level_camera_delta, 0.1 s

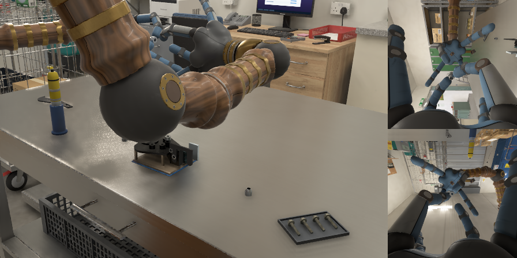R -56 188 1035, -77 0 64, -45 -71 -54, 24, tips 0 -22 179, 146 0 158, 0 22 179, -146 0 158. L -97 188 1072, 77 0 -64, -45 71 -54, 13, tips 0 16 162, 135 0 167, 0 -17 162, -134 0 167. Base. Camera 488, 0 37 93, 100 -1 0

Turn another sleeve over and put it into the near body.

R501500500500500500499t500501500i500500500m500500500r500500500 L501500501500500500497t500499499i500500500m500501499r500500501 B500500500
